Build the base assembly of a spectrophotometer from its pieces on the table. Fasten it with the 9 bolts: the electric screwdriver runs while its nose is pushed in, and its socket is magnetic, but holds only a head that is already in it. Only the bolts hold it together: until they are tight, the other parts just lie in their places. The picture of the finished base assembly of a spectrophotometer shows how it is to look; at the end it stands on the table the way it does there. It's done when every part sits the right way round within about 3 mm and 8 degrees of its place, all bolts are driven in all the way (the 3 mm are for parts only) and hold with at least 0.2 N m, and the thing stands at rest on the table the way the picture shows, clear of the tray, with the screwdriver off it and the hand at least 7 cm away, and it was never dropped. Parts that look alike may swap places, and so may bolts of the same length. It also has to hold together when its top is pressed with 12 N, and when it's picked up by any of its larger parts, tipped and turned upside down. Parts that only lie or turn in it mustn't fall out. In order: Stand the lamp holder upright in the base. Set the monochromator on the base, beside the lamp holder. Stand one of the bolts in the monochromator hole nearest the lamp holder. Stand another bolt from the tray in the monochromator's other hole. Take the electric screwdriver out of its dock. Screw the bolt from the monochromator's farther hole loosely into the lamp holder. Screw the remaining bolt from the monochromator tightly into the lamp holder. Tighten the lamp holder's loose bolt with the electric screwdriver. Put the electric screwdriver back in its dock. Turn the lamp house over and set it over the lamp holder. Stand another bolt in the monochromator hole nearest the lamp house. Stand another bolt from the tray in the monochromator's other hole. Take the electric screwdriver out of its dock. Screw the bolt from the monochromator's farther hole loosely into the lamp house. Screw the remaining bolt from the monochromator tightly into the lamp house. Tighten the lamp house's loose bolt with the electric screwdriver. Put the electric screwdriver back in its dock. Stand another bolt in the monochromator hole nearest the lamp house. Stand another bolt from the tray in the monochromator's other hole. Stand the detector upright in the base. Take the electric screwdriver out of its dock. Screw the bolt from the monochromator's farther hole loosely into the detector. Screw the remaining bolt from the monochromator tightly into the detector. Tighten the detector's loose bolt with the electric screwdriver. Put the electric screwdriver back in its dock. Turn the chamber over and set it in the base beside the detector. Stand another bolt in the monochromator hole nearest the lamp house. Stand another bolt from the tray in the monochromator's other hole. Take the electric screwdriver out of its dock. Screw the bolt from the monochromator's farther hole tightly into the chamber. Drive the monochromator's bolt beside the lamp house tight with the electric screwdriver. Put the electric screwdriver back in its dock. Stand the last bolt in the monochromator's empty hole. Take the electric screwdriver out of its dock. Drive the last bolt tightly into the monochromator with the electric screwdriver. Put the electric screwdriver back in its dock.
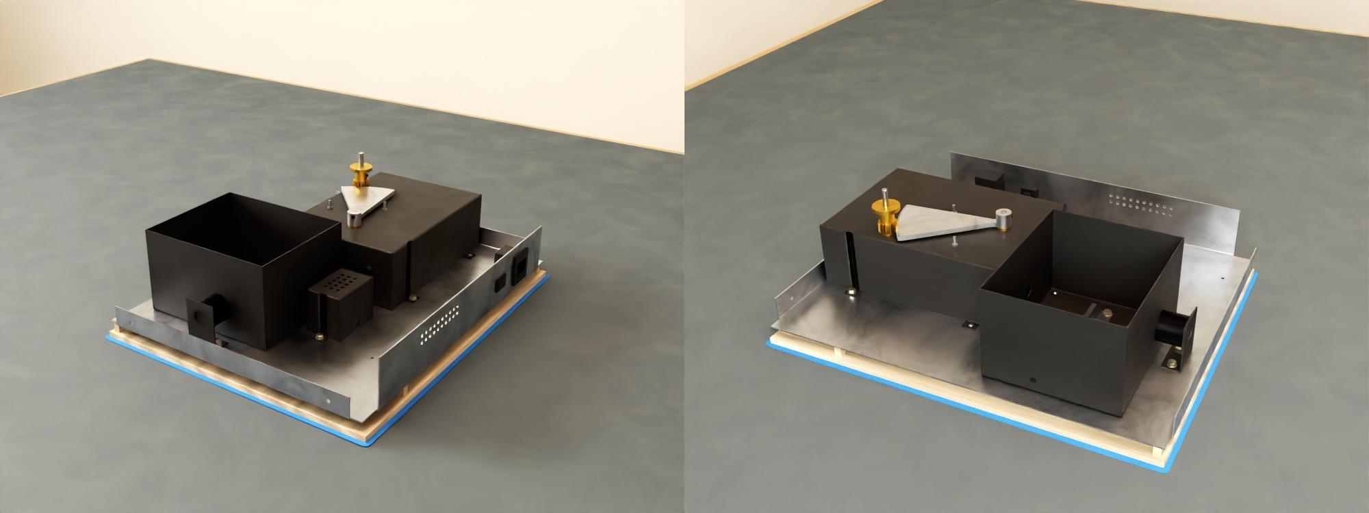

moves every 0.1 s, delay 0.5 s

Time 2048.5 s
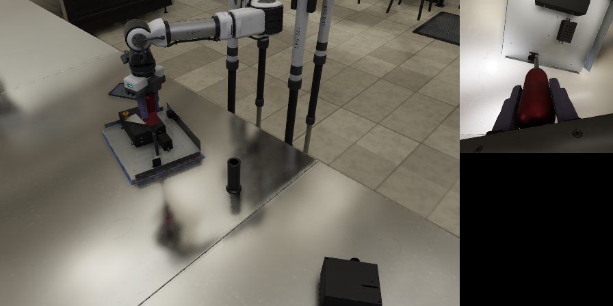C540 R443664485501600499554500584036e526608521

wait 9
R500498501
R501498502499501500500
hold
hold
hold
hold
hold
hold
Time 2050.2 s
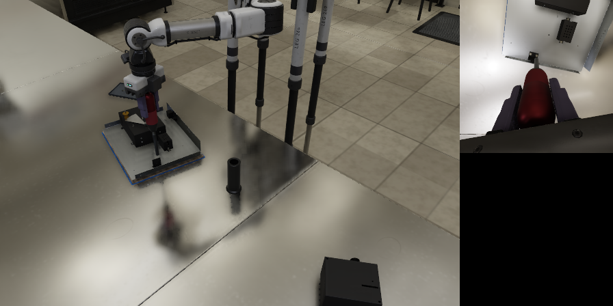C540 R443664485501600498555501583036e526608521

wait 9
R500500500
R500502500
R500504500
R500506500e501508500
R500507500
R500509500e501511500
R500509500
R500510501e501512501
